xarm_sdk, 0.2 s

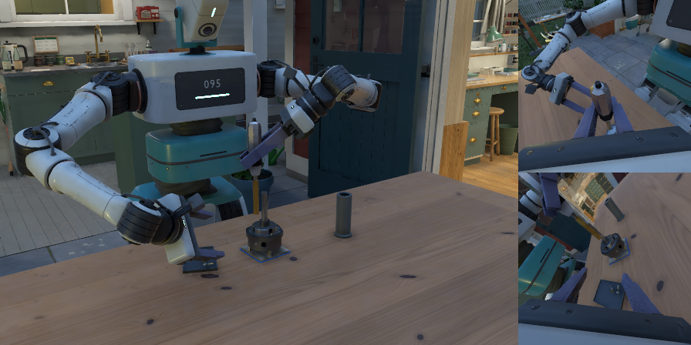R 414 -153 86, -46 75 -46, 65 -6 -75, 82. L 401 -50 239, -40 -66 -64, -86 51 1, 30. Base. Camera 1305 -593 540, -81 51 -30, 54 84 -1
right.set_servo_cartesian([413.8, -153.2, 86.3, -121.6, -27.7, 47.5])
right.set_gripper_position(547)
left.set_servo_cartesian([401.2, -50.2, 238.7, 179.1, -50.1, -120.1])
left.set_gripper_position(199)
base.move(0.0, 0.0, 0.0)

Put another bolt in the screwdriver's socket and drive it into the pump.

right.set_servo_cartesian([410.8, -154.1, 80.5, -124.8, -14.8, 41.4])
right.set_gripper_position(508)
left.set_servo_cartesian([431.6, -52.5, 242.9, 179.9, -49.9, -120.2])
left.set_gripper_position(3)
base.move(-0.1, 0.0, 0.0)
